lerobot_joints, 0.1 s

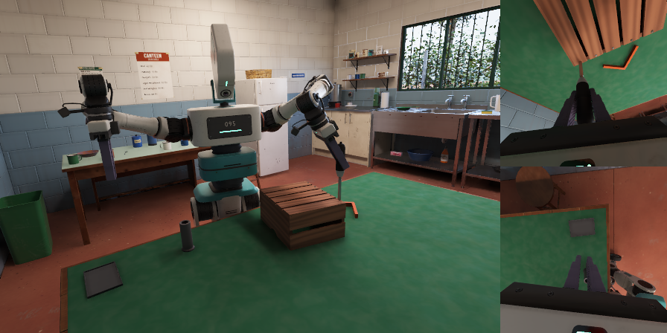R joints 127 63 -108 77 -77 108 103, 462 -460 328, 0 0 -100, -100 0 0, 14. L joints 125 28 -124 84 96 -94 120, 547 302 279, 13 48 -87, -96 27 0, 31. Torso joints 331. Base. Camera 1371 -314 555, -92 30 -26, 32 95 -5
{"right_j1.pos": 127.1, "right_j2.pos": 62.5, "right_j3.pos": -108.1, "right_j4.pos": 76.6, "right_j5.pos": -77.1, "right_j6.pos": 108.4, "right_j7.pos": 103.4, "right_grip.pos": 11, "left_j1.pos": 124.8, "left_j2.pos": 27.9, "left_j3.pos": -123.8, "left_j4.pos": 84.2, "left_j5.pos": 96.1, "left_j6.pos": -94.5, "left_j7.pos": 119.9, "left_grip.pos": 24, "t1.pos": 331.0, "forward.pos": 0.0, "left.pos": 0.0, "turn_left.pos": 0.0}

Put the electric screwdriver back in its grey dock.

{"right_j1.pos": 127.1, "right_j2.pos": 62.6, "right_j3.pos": -108.1, "right_j4.pos": 76.6, "right_j5.pos": -77.1, "right_j6.pos": 108.3, "right_j7.pos": 103.4, "right_grip.pos": 11, "left_j1.pos": 124.7, "left_j2.pos": 27.7, "left_j3.pos": -123.8, "left_j4.pos": 83.6, "left_j5.pos": 96.1, "left_j6.pos": -94.6, "left_j7.pos": 119.5, "left_grip.pos": 0, "t1.pos": 331.1, "forward.pos": 0.0, "left.pos": 0.0, "turn_left.pos": 0.0}
